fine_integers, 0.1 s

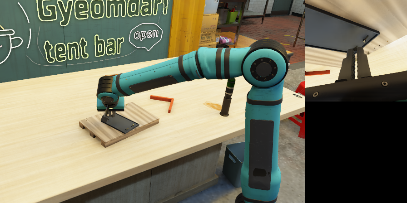R 687 245 75, 47 -33 -82, 54 84 -3, 6. Base. Camera -257 784 725, 68 -56 -47, -60 -80 7
68663,24504,7453,7029,24586,-2588,601,0,0,0

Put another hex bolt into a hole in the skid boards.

69919,24423,7713,2817,26915,-873,1,2,-14,0
